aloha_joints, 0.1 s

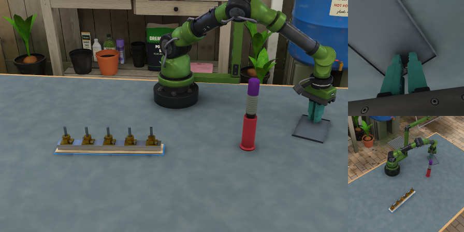R joints -49 51 38 85 -50 62 -52, 126 483 18, -4 4 -100, -75 -66 0, 12. Camera 1293 145 668, -86 -10 -50, -11 99 -1
[-0.861, 0.898, 0.662, 1.492, -0.865, 1.080, -0.913, 0.13]

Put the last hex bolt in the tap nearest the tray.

[-0.862, 0.901, 0.661, 1.489, -0.866, 1.079, -0.914, 0.00]
